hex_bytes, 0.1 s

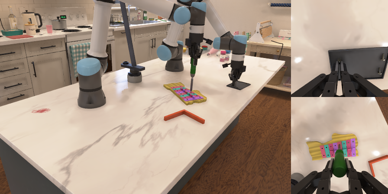R 271 306 1232, 0 100 0, 24 0 -97, 29. L 579 487 1379, 2 100 -3, 78 0 63, 3. Camera 516, 0 39 92, 100 -1 0

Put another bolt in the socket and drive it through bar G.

800800800800800800FFF800800800800800800FFF
